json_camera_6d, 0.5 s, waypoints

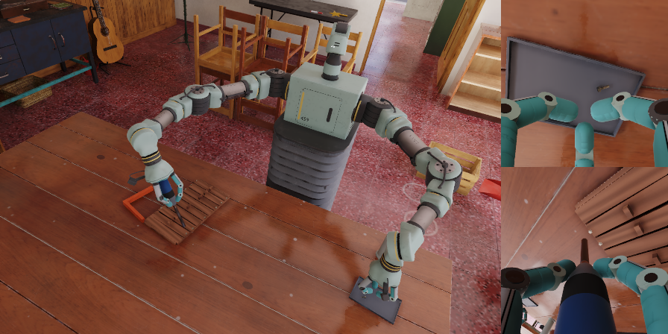R -273 114 1151, 30 88 37, 23 -45 86, 21, tips 0 -18 146, 17 9 146, -17 8 146. L 395 399 1070, -8 77 64, -98 6 -19, 14, tips 0 15 133, 13 -8 133, -13 -7 132. Base. Camera 997, 8 -77 -64
{"right": {"position": [-0.273, 0.114, 1.151], "rotation": [-0.925, 0.178, 0.335, 0.227, -0.448, 0.865], "gripper": 0.021, "thumb": [0.000, -0.018, 0.146], "index": [0.017, 0.009, 0.146], "middle": [-0.017, 0.008, 0.146]}, "left": {"position": [0.395, 0.399, 1.070], "rotation": [0.185, 0.640, -0.745, -0.979, 0.057, -0.194], "gripper": 0.014, "thumb": [0.000, 0.015, 0.133], "index": [0.013, -0.008, 0.133], "middle": [-0.013, -0.007, 0.132]}, "base": [0.000, 0.000, 0.000]}

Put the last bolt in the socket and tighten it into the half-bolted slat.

{"right": {"position": [-0.213, 0.081, 1.120], "rotation": [-0.872, 0.067, 0.484, 0.391, -0.498, 0.774], "gripper": 0.006, "thumb": [-0.002, 0.000, 0.137], "index": [-0.012, -0.005, 0.126], "middle": [0.011, -0.005, 0.127]}, "left": {"position": [0.383, 0.397, 1.067], "rotation": [0.834, 0.404, -0.376, -0.546, 0.502, -0.671], "gripper": 0.015, "thumb": [0.000, 0.016, 0.133], "index": [0.013, -0.008, 0.133], "middle": [-0.013, -0.007, 0.133]}, "base": [0.000, 0.000, 0.000]}
